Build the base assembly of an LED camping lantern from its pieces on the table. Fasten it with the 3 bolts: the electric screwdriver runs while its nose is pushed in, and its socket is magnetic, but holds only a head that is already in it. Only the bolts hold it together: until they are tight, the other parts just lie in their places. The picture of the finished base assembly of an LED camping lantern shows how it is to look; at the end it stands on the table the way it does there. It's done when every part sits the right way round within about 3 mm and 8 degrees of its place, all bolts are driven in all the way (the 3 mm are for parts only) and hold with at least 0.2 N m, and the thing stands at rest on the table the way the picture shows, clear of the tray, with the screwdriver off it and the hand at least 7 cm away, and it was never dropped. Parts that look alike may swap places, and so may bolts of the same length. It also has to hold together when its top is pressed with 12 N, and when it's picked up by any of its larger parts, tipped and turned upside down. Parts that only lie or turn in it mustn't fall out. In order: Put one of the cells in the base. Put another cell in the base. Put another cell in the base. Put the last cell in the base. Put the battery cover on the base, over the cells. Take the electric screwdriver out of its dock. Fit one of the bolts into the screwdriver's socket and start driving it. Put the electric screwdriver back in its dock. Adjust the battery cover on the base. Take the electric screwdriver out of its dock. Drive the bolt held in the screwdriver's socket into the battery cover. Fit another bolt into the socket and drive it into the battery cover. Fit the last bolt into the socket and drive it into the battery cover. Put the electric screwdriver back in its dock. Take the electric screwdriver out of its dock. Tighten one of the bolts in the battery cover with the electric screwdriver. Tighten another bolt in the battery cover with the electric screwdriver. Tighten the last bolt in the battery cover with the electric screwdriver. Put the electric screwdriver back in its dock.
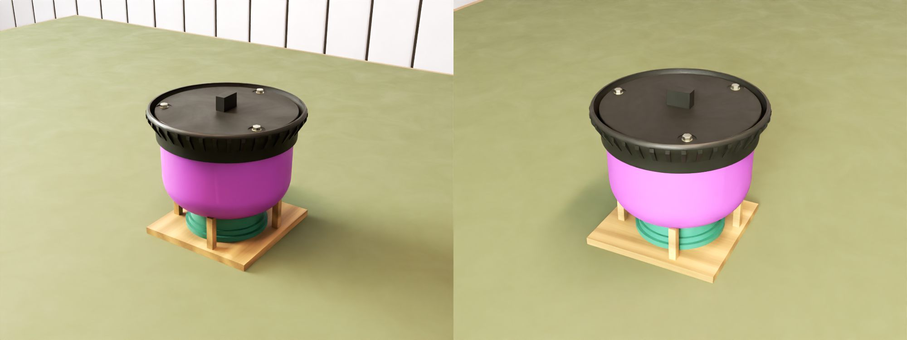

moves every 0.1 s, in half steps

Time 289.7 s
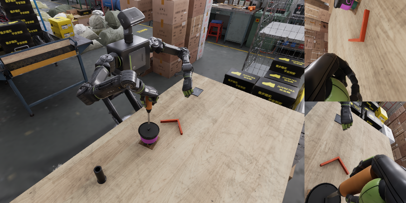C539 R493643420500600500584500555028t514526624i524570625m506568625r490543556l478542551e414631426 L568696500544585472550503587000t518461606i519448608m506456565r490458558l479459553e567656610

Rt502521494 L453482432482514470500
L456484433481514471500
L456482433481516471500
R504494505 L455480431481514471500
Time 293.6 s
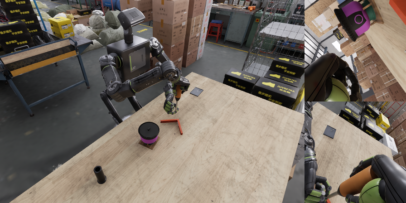C539 R536644446500600504581498559028t514526624i524570625m506568625r490543556l478542551e452630430 L537685445560514421579502561000t518459606i519449607m506456565r490458558l479459553e548685569

hold
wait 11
Rt503521493
hold
hold
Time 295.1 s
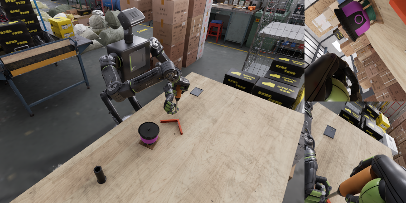C539 R536644446500600504581498559028t515526624i524571625m506568625r490543556l478542551e452630430 L536685445560514421579502561000t518459606i519449607m506456565r490458558l479459553e548685569

Rt502521494
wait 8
Rt501521493
hold
hold
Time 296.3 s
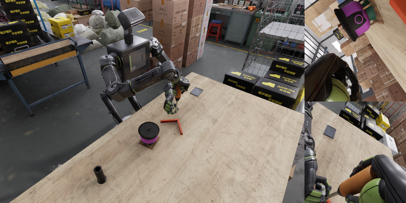C539 R536644446500600504581498559028t515526624i524571625m506568625r490543556l478542551e452630430 L536685445560514421579502561000t518459606i519449607m506456565r490458558l479459553e548685569

hold
Rt501521494
hold
hold
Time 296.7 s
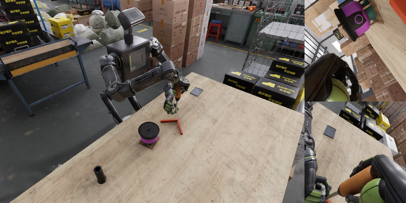C539 R536644446500600504581498559028t514526624i524570625m506568625r490543556l478542551e452630430 L536685445560514421579502561000t518459606i519449607m506456565r490458558l479459553e548685569

hold
hold
hold
hold
hold
hold
hold
hold
hold
hold
hold
hold
hold
hold
Rt502521493
hold
hold
Rt502521494
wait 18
Rt503521493
hold
hold
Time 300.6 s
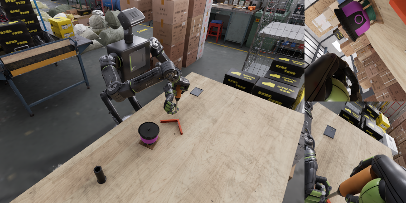C539 R536644446500600504581498559028t515526624i524570625m506568625r490543556l478542551e452630430 L536685445560514421579502561000t518459606i519449607m506456565r490458558l479459553e548685569

Rt502521494
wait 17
Rt501521493
hold
hold
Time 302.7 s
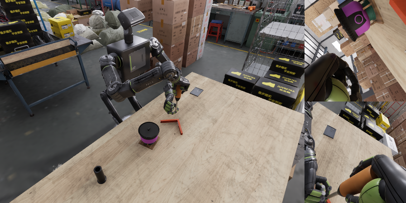C539 R536644446500600504581498559028t514526624i524570625m506568625r490543556l478542551e452630430 L536685445560514421579502561000t518459606i519449607m506456565r490458558l479459553e548685569

Rt501521494
R499492503
R498480501
R490472497t502521494e497480499
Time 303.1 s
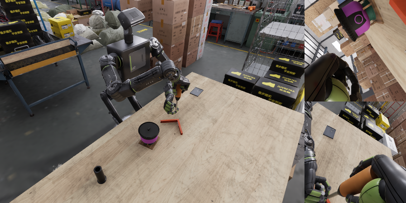C539 R536642445500600504581498559028t514526624i524570625m506568625r490543556l478542551e453629430 L537685445560514422579502561000t518459606i519449607m506456565r490458558l479459553e548685569

R479472491500502500500
R464478479
R443488462
R426492451498502501500
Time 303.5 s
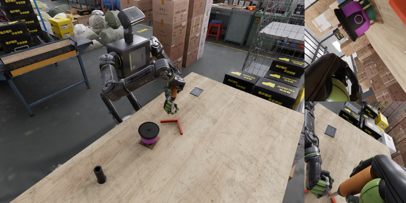C539 R527639439500600503582498558028t514526624i524570625m506568625r490543556l478542551e446627428 L537685445560514421579502561000t518459606i519449607m506456565r490458558l479459553e548685569

R416498446
R414500447500502500500
R418504445500504500500
R420506447e431504494
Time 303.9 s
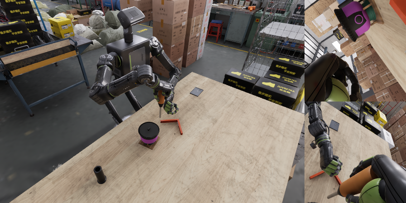C539 R510640428500600503583498556028t514526624i524570625m506568625r490543556l478542551e430630425 L536685445560514421579502561000t518459606i519449607m506456565r490458558l479459553e548685569

R423508448501502502500 Le505500496
R427510455501502502500
R446506469 L501494502500500500500
R464510484498502501500
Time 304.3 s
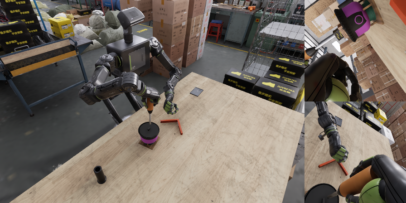C539 R495643417500600503584498555028t514526624i524570625m506568625r490543556l478542551e417630425 L536685445560514421579502561000t518459606i519449607m506456565r490458558l479459553e548684569

R485500495
L501496504
hold
hold
